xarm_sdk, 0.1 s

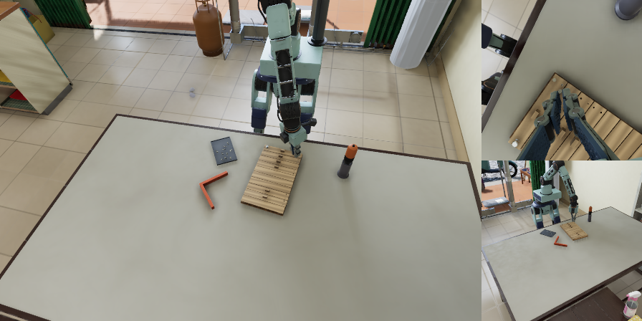R 428 112 64, -13 13 -98, 74 67 -1, 6. Base. Camera 1201 130 1025, -57 -20 -80, -23 97 -8
arm.set_servo_cartesian([428.3, 112.3, 64.2, -179.5, -10.6, 132.1])
arm.set_gripper_position(38)
base.move(0.0, 0.0, 0.0)

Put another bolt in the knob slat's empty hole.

arm.set_servo_cartesian([429.3, 112.3, 58.2, -179.9, -10.9, 132.2])
arm.set_gripper_position(36)
base.move(0.0, -0.1, 0.0)
